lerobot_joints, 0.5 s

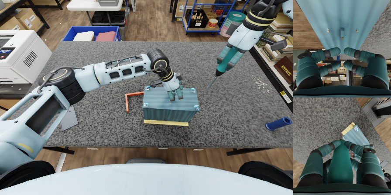R joints 93 62 -72 104 -84 109 88, 456 -288 1159, 1 1 -100, -71 71 0, 7, tips 22 -11 128, 19 12 129, -19 5 127, -19 -8 128. L joints 71 8 -83 83 -97 62 67, 438 -155 991, -4 -53 -85, 100 -6 -1, 6, tips 19 11 109, 19 -11 109, -19 -11 109, -19 11 109. Torso joints 772. Base. Head 0 58. Camera 124 -2 1458, 53 0 -85, 0 -100 0
{"right_j1.pos": 93.1, "right_j2.pos": 61.7, "right_j3.pos": -72.4, "right_j4.pos": 103.8, "right_j5.pos": -83.6, "right_j6.pos": 108.7, "right_j7.pos": 88.3, "right_grip.pos": 6, "right_thumb_x.pos": 22.1, "right_thumb_y.pos": -10.5, "right_thumb_z.pos": 128.1, "right_index_x.pos": 18.6, "right_index_y.pos": 12.4, "right_index_z.pos": 128.9, "right_middle_x.pos": -18.6, "right_middle_y.pos": 5.4, "right_middle_z.pos": 127.1, "right_ring_x.pos": -18.6, "right_ring_y.pos": -8.1, "right_ring_z.pos": 128.2, "left_j1.pos": 71.2, "left_j2.pos": 8.3, "left_j3.pos": -82.5, "left_j4.pos": 83.5, "left_j5.pos": -97.1, "left_j6.pos": 62.1, "left_j7.pos": 67.3, "left_grip.pos": 5, "left_thumb_x.pos": 18.6, "left_thumb_y.pos": 11.1, "left_thumb_z.pos": 109.0, "left_index_x.pos": 18.6, "left_index_y.pos": -10.8, "left_index_z.pos": 109.1, "left_middle_x.pos": -18.6, "left_middle_y.pos": -10.7, "left_middle_z.pos": 108.8, "left_ring_x.pos": -18.6, "left_ring_y.pos": 11.0, "left_ring_z.pos": 109.2, "t1.pos": 772.4, "forward.pos": 0.0, "left.pos": 0.0, "turn_left.pos": 0.0, "pan.pos": 0.1, "tilt.pos": 58.1}

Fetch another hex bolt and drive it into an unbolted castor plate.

{"right_j1.pos": 93.3, "right_j2.pos": 61.6, "right_j3.pos": -72.3, "right_j4.pos": 103.8, "right_j5.pos": -83.5, "right_j6.pos": 108.8, "right_j7.pos": 88.5, "right_grip.pos": 0, "right_thumb_x.pos": 18.9, "right_thumb_y.pos": 9.7, "right_thumb_z.pos": 116.9, "right_index_x.pos": 18.6, "right_index_y.pos": -20.9, "right_index_z.pos": 106.9, "right_middle_x.pos": -18.6, "right_middle_y.pos": -20.6, "right_middle_z.pos": 107.3, "right_ring_x.pos": -18.6, "right_ring_y.pos": 20.6, "right_ring_z.pos": 107.6, "left_j1.pos": 80.6, "left_j2.pos": -10.9, "left_j3.pos": -88.2, "left_j4.pos": 64.0, "left_j5.pos": -96.5, "left_j6.pos": 79.5, "left_j7.pos": 70.8, "left_grip.pos": 7, "left_thumb_x.pos": 18.6, "left_thumb_y.pos": 12.0, "left_thumb_z.pos": 109.0, "left_index_x.pos": 18.6, "left_index_y.pos": -11.5, "left_index_z.pos": 109.1, "left_middle_x.pos": -18.6, "left_middle_y.pos": -12.0, "left_middle_z.pos": 108.8, "left_ring_x.pos": -18.6, "left_ring_y.pos": 11.9, "left_ring_z.pos": 109.2, "t1.pos": 772.5, "forward.pos": 0.0, "left.pos": -0.1, "turn_left.pos": 0.0, "pan.pos": 0.0, "tilt.pos": 58.0}
